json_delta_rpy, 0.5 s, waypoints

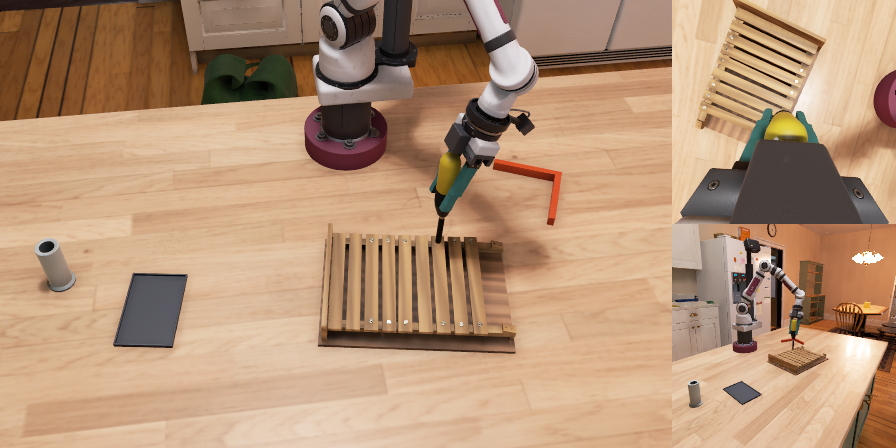R 324 112 154, 5 -34 -94, -99 -15 0, 34. Camera 1131 -171 995, -67 9 -74, 13 99 0

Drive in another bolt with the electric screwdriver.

{"arm": {"position": {"x": 15.5, "y": 2.5, "z": 2.2}, "rotation": {"roll": -1.2, "pitch": 7.2, "yaw": -0.1}, "grip": 0.30}}
